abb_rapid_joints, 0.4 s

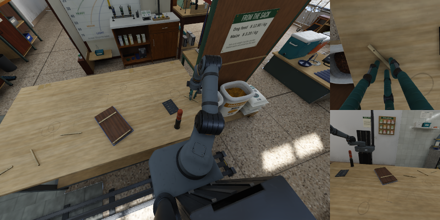R joints 43 -20 60 79 -12 47 -74, 583 -284 18, 0 0 -100, -62 78 0, 34. Torso joints 740. Base. Camera 8 148 802, 54 -16 -83, -29 -96 0
MoveAbsJ [43.2,-20.0,60.4,79.4,-12.4,46.8,-73.7], vmax, fine, tool0;
g_MoveTo 34.2;
Set_torso [740.1];
Set_base [0.0,0.0,0.0];

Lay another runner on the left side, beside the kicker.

MoveAbsJ [43.2,-19.9,61.2,79.1,-12.2,46.1,-73.6], vmax, fine, tool0;
Set_base [0.0,0.1,0.0];
